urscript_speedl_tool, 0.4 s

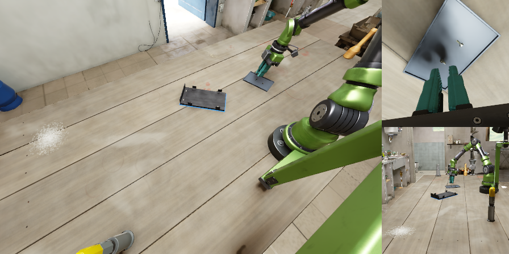R 374 478 633, -20 98 -2, 8 0 -100, 14. Camera 531, 0 85 52, 100 0 0

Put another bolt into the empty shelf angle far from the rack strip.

speedl(in_tool([0.001, -0.006, -0.011, -0.27, -0.46, -0.85]), a=5)
rq_move(218)
